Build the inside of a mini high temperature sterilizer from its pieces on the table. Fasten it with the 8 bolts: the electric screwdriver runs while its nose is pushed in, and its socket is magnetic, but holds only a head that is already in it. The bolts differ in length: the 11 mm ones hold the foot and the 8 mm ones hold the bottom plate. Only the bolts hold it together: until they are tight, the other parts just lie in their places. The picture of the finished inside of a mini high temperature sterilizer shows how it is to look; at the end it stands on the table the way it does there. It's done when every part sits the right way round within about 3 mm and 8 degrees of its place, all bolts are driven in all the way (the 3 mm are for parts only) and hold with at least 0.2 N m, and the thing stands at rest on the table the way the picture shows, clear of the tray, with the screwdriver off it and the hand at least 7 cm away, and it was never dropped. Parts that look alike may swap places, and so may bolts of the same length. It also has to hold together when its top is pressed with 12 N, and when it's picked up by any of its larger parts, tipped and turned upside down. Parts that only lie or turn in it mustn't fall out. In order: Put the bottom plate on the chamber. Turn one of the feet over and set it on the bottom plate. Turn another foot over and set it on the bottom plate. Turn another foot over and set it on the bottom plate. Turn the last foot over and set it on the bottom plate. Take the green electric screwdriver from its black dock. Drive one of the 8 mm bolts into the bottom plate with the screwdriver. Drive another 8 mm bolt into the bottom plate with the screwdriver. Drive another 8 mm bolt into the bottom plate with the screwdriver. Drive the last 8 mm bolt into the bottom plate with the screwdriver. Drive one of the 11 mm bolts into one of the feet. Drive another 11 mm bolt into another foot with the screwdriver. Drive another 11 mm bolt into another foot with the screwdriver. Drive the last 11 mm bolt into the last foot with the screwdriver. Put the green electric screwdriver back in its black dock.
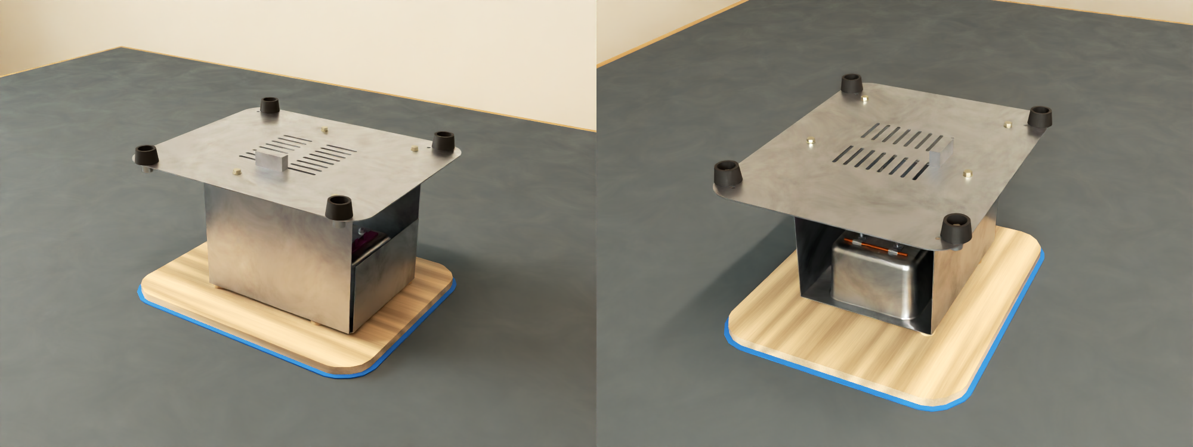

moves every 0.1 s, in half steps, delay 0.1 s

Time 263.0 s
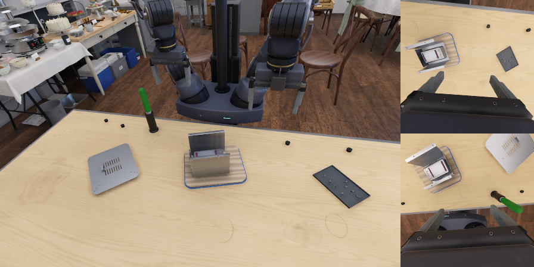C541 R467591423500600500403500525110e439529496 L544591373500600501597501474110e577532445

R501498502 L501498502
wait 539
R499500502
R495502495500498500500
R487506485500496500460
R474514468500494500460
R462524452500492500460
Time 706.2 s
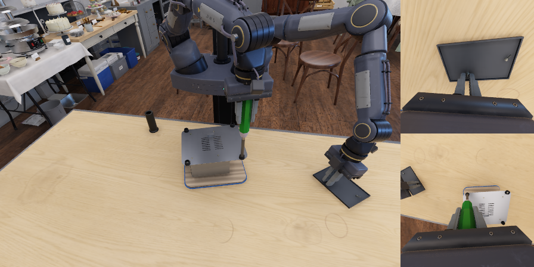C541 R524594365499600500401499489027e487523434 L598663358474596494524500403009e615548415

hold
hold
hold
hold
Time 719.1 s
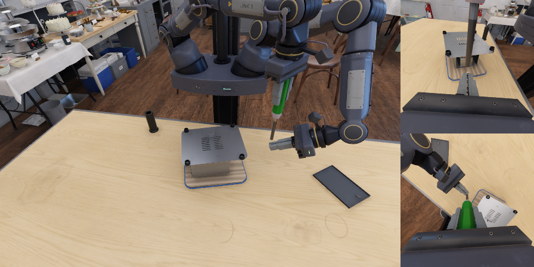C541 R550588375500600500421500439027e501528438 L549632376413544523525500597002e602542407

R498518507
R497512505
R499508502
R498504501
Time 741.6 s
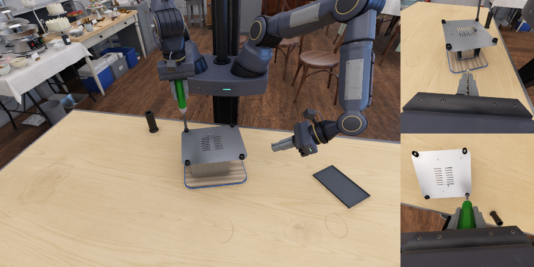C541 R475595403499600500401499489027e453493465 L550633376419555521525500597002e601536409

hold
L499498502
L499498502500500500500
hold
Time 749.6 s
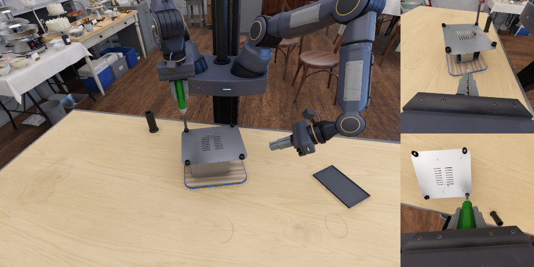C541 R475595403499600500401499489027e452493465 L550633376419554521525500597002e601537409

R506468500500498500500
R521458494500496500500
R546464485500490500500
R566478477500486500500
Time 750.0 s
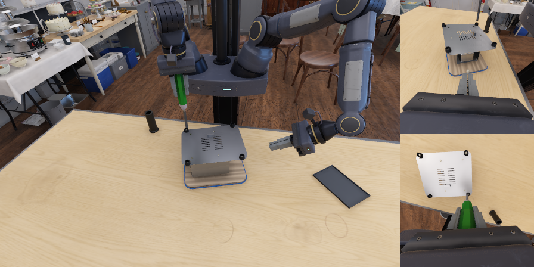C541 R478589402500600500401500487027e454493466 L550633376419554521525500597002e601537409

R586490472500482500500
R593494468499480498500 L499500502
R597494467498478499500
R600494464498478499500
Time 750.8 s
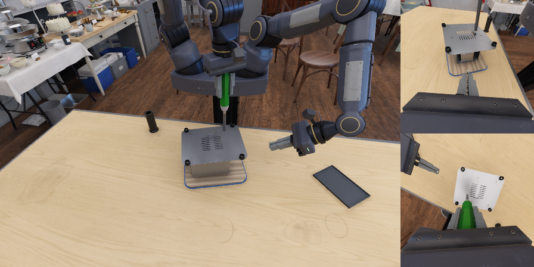C541 R517586388499600500408499460027e476504448 L550633376419554521525500597002e601537409

R599494466499480498500
R600498464500480500500
R594498466500480500500
R588496467498480499500
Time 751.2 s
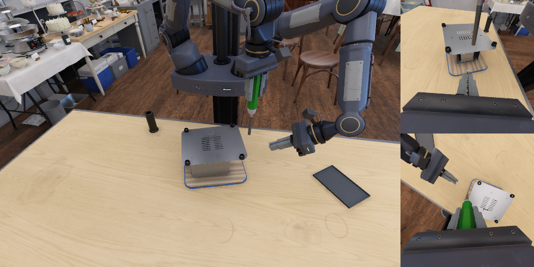C541 R538586380499600500415500447027e492518440 L550633376419554521525500597002e601537409

R565494474498486499500
R539496485498492499500
R517496493
hold
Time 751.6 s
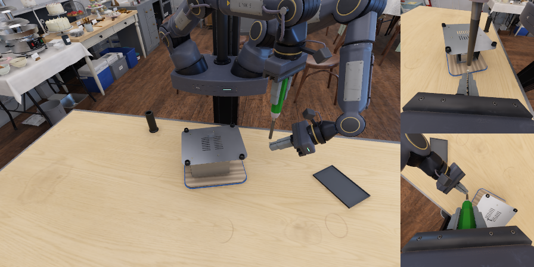C541 R550586375500600500420500440027e501529437 L550633376419554521525500597002e601536409

R499496502
hold
hold
hold
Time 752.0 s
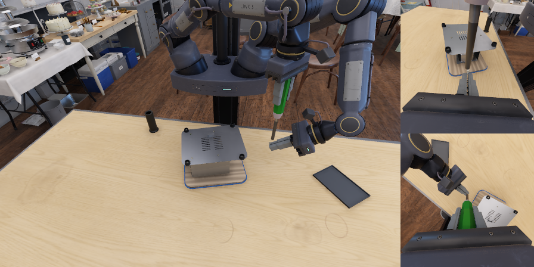C541 R550586375500600499420500440027e502530437 L550633376419554521525500597002e601537409

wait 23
R497498505
R491506507
R488512510
R490516509
R495514505
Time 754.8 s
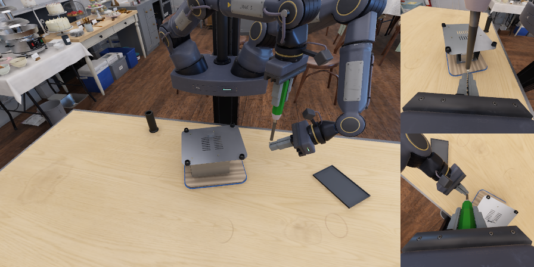C541 R549588376500600499420500440027e500527438 L550633376419554521525500597002e601537409

R497512503 L501496502
R497508503
R497504503
hold
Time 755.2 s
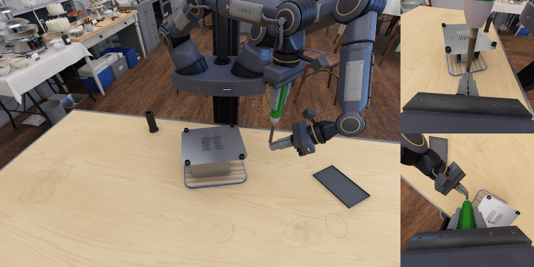C541 R549590376500600499420500440027e499527437 L550633376419555521525500597002e601536409

R499500502
R502500506 L499496502
R500500508
R498500509
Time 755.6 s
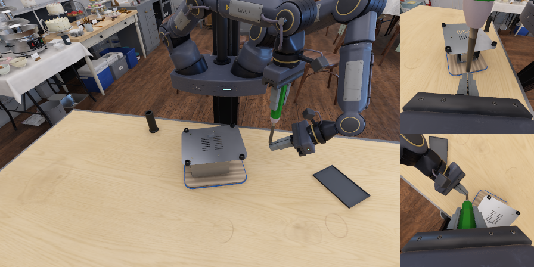C541 R549591376500600499420499440027e500527438 L550633376419555521525500597002e601536409

R493500506
R493500504502506499500
R495500504502532499500
R499502502502560501500
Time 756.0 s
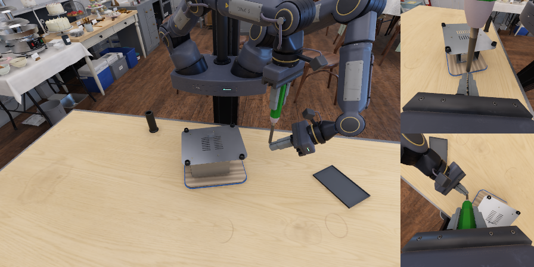C541 R549590376500600499418500443027e499526438 L550633376419555521525500597001e601536409

R499502502502574501500
R497502503500576500500
R495500505500576500500
R495500505500574500500
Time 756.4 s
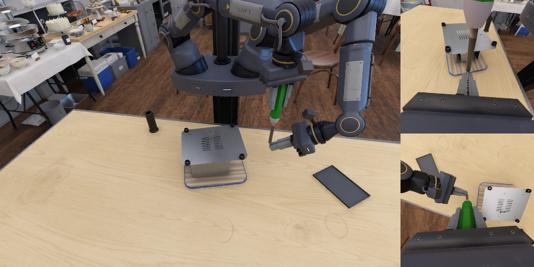C541 R549591376500600499400500491027e500526439 L550633376419555521525500597001e601536409

R497500505500574500500
R497500505500562500500
R499500504501510502500
R499500504500458500500
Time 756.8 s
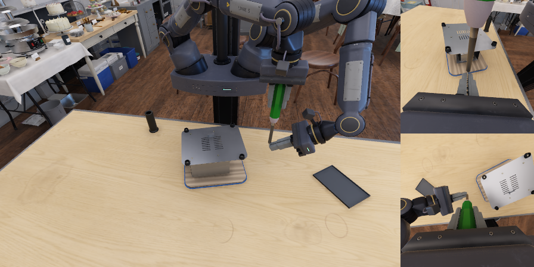C541 R548591376500600499407500535027e501526440 L550633376419555521525500597001e601536409

R499502502500430500500
R499500502502430499500
R499500502502456499500
R499500504500482500500 L499496502
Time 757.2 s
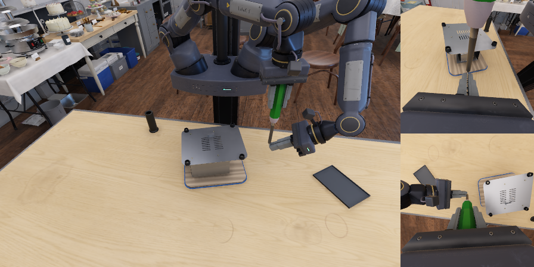C541 R549591376499600500400499492027e501527438 L550633376419555521525500597002e601536409

R499500504
hold
hold
hold
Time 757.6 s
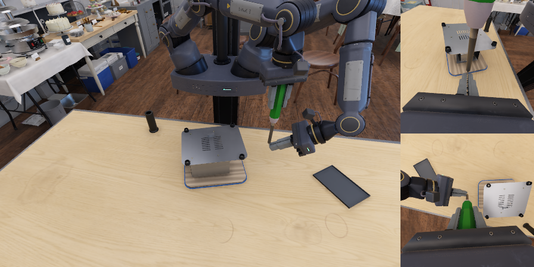C541 R549591376499600499401499489027e501527439 L550633376419555521525500597002e601536409

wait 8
R499496502
R499490504
R499478504
R499468504
R499466502
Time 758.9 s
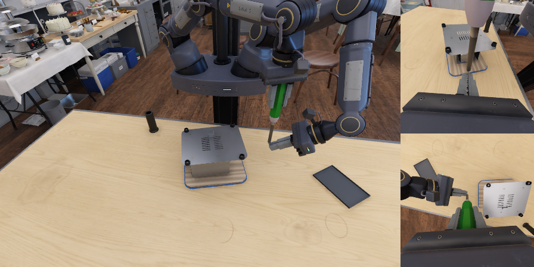C541 R549588376500600500401499489027e501526439 L550632376419554521525500597002e601536409

R499474502 L499500502
R499484502
hold
hold
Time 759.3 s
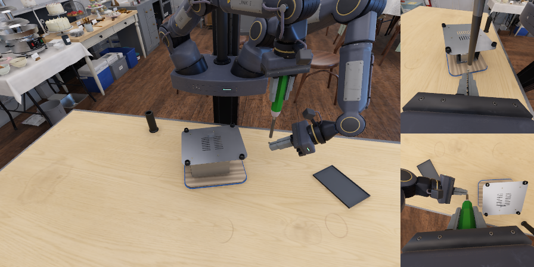C541 R549585376499600500401499489027e501526439 L550633376419554521525500597002e601537409

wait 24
L499498502501500502500
L499500502502500506500
L497500503503500512500
L497500505505500517500
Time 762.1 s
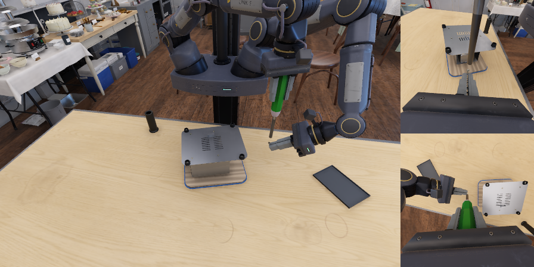C541 R549585376499600500401499489027e501526439 L549633376417551522525500597002e602539409

L495498505506500521500
L497500503504500522500
L497498503503500518500
L497498503504500513500
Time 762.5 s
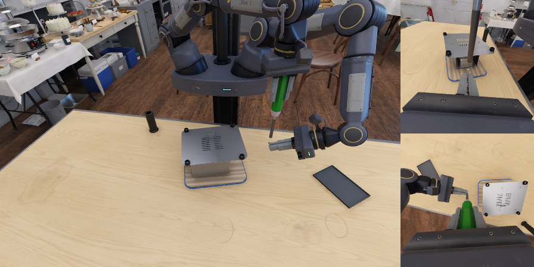C541 R549585376499600500401499489027e501526439 L549633376410538523525500597002e605546408

L497498503
hold
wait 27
R499498502
R497508503
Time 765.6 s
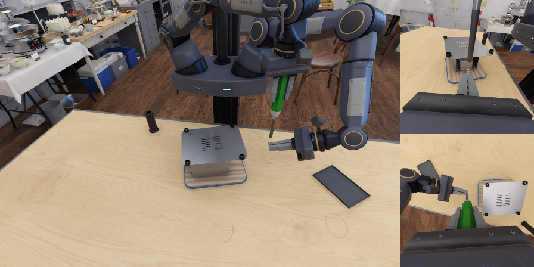C541 R549585376499600500401499489027e501526439 L549633376409535524525500597002e606548407

R497518503
R497522503
R499520504
R499514504
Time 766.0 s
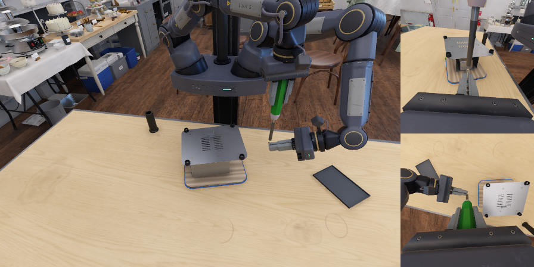C541 R549589376500600500401499489027e501527439 L549633376409535524525500597002e605548407

R497510505500498500500
R496504501500486500500
R498500501499472498500
R501498502499464498500
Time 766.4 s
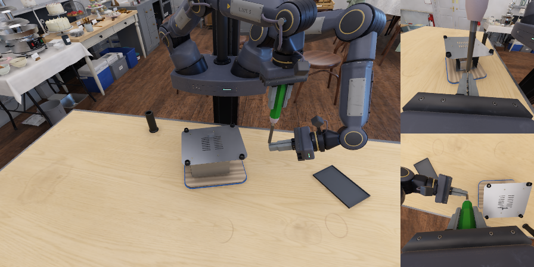C541 R549591376499600500402499482027e500527438 L549633376409535524525500597002e605548407

R504496505498462499500
R502496508500462500500
R500496508499462498500
R495496505501464498500
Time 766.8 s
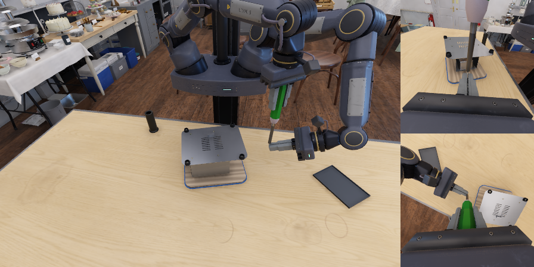C541 R549591376499600499410499456027e500527438 L549633376409535524525500597001e606548408

R495496504501470498500
R496498501502508499500
R499498502500548500500
R499498502500572500500
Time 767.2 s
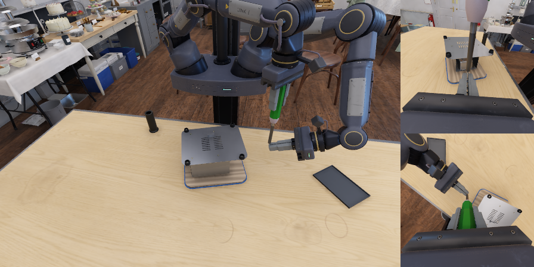C541 R549591376500600500413500451027e500527438 L549633376409535524525500597002e606548407

R497496505500576500500
R497498503500576500500
R497498505500574500500
R497498505500576500500
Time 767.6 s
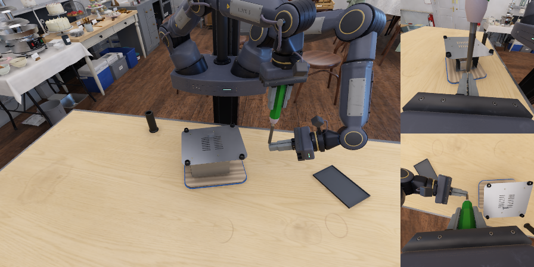C541 R549591376500600500400500503027e501527439 L549633376409535524525500597001e605548407

R497496503500564500500
R497498503500516500500
R497500503500460500500
R499498504500430500500
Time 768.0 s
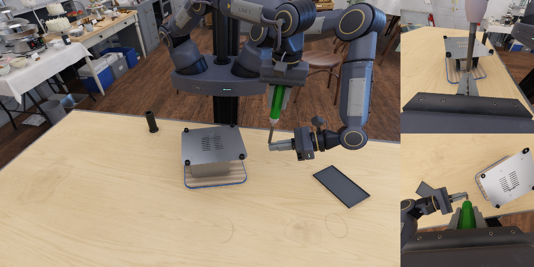C541 R548591376499600499404500529027e501526439 L549633376409535524525500597002e605548407

R499498502500428500500
R499498502500454500500
hold
R497498505500498500500
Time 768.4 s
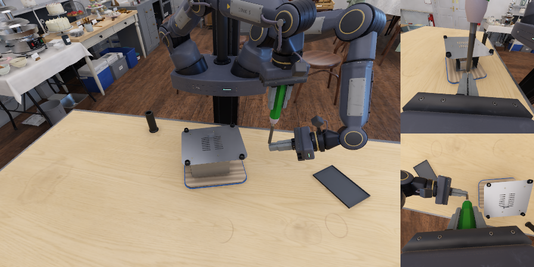C541 R549591376500600500401500489027e501527438 L549633376409535524525500597001e605548407

hold
hold
R499498502
hold
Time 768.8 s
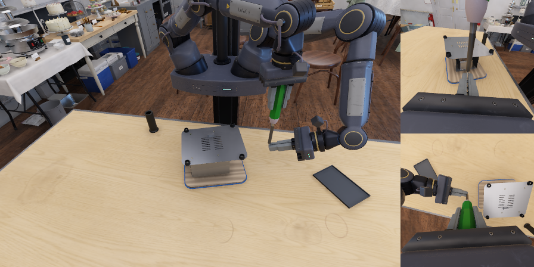C541 R549591376500600499401500489027e501527439 L549633376409535524525500597002e605548407

hold
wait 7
L499498502500500500515
L499498502500500500506
R497496505
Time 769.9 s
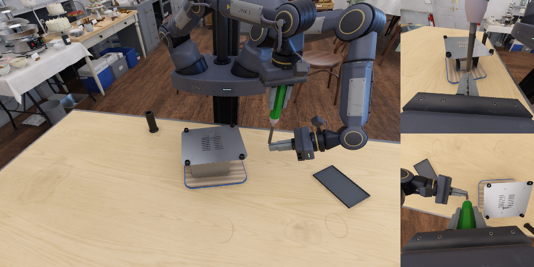C541 R549591376500600500401499489027e501527438 L549633376409535524525500597002e605548407

R497492503
R499482502
R499474504
R501470504
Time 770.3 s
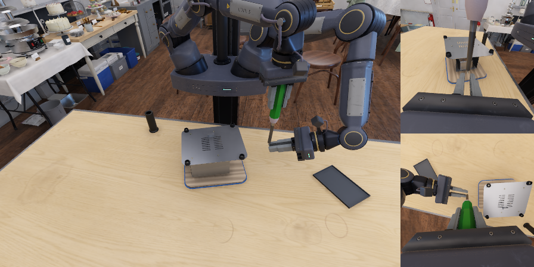C541 R548590376499600500401499489027e501527439 L549633376409535524525500597005e605548407

R499472504
R497480503
R497488503
R497494503
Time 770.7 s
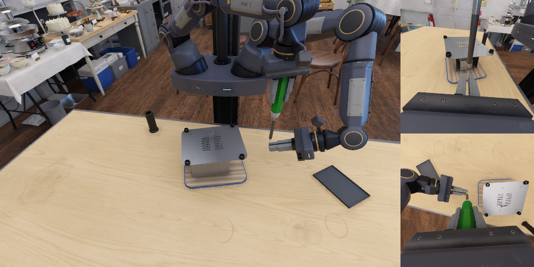C541 R549585376500600500401499489027e501526439 L549633376409535524525500597005e605548407

hold
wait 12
L499496502
R492498510 L501488502496502499500
R484498519 L502478501488504495500
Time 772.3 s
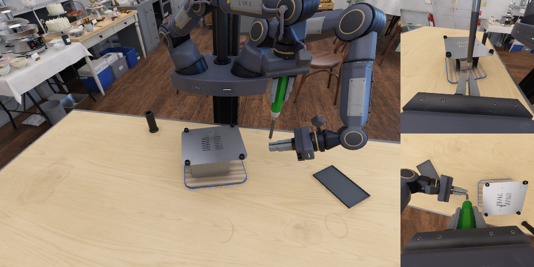C541 R548585376500600500401500489027e501526439 L549633376409535524525500597005e605547408

R468498536 L507470502478508489500
R454498550 L513466501469512486500
R441500564 L518472497462518482500
R433502574 L521482494454524477500
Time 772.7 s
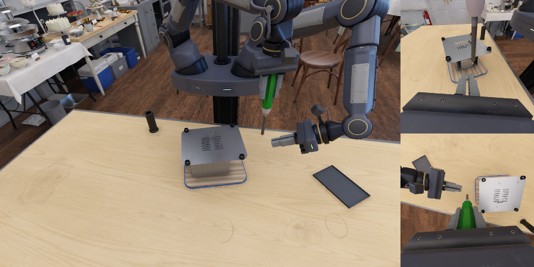C541 R540586385500600499401500489027e491512446 L552627375415548522534517592005e604536411

R428500578 L523496492451528474500
R427500574 L523502494453530472500
R437502565 L523500494455532473500
R446504559 L525492493457534472500
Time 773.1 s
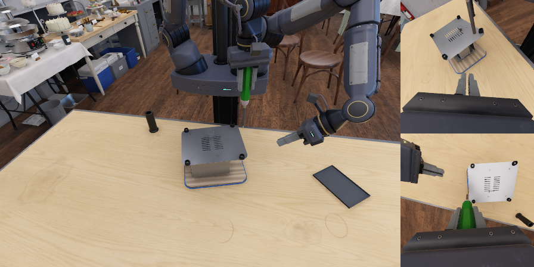C541 R526587399500600499401500489027e479499456 L556627374431570519557537573005e601527415

R461502546 L527486493459538472500
R474498532 L525480493463540471500
R486498518 L525478493465542470500
L527478493466542468500
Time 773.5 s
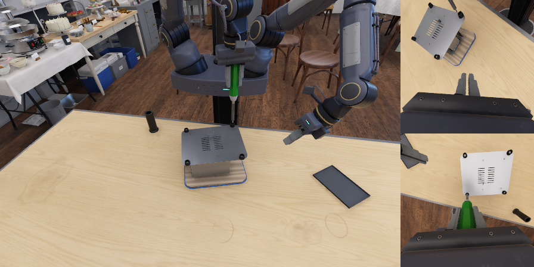C541 R520588406500600500401500489027e474495461 L563623372454588513584538539005e596517419

L527478493471544469500
L527476493474546468500
L527474493476546467500
L525474493478546467500
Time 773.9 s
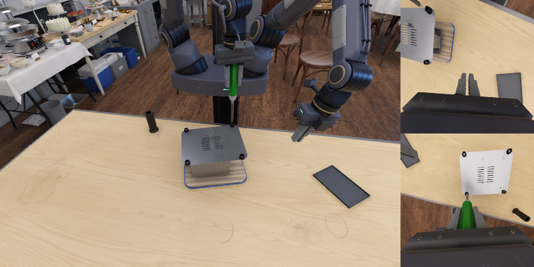C541 R520588406500600500401499489027e474495461 L568619370476597507597524507005e591509424

L523476494483544467500
L519478495488540470500
L515484496492528479500
L508488498494518487500
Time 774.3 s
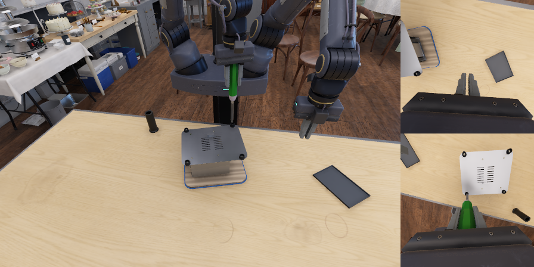C541 R520588406500600500401500489027e474495461 L572615368496600501598504478005e586505426

L504494501498508492500
hold
hold
hold
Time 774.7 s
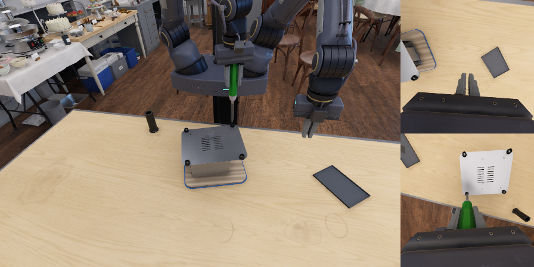C541 R520588406500600500401500489027e474495461 L573615368500600500597500475005e585505427

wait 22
R499498502
R499502504
R501508504
R502512506
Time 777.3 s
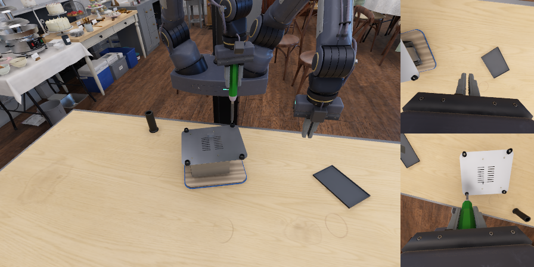C541 R521589407500600500401500489027e475496461 L573615368500600500597500475005e585505427

R502514506
R501510504
R501504502
R499502502
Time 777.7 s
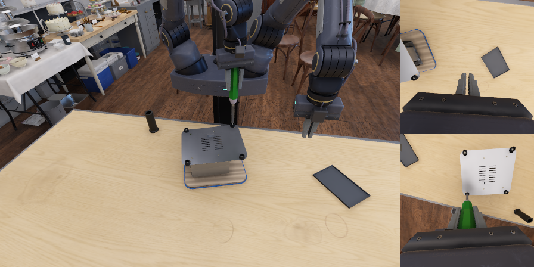C541 R521591407500600500401500489027e475496460 L573615368500600500597500475005e585505427

R499502504
R499502504
R499502502
hold
